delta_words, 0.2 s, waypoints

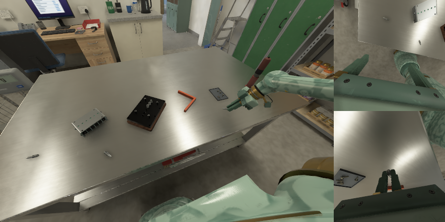R 349 460 410, -49 87 7, -22 -4 -98, 11. L -475 154 32, 0 100 0, 94 0 34, 110. Base. Head -20 50. Camera 506, 0 77 64, 100 0 0

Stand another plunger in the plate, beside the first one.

R left 90 up 10 near 10 tipnear 1 ccw 19 tipright 6 close 11 L right 0 B500501500
